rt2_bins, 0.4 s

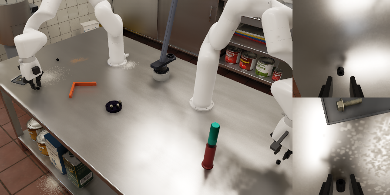R 580 -427 33, -1 3 -100, -99 -17 1, 28. L 179 778 68, 0 0 -100, -18 -98 0, 29. Camera 1080 886 861, -59 -55 -59, -68 73 0

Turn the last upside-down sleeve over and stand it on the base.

0 127 133 130 76 119 130 175 128 128 128 128 128 128 172
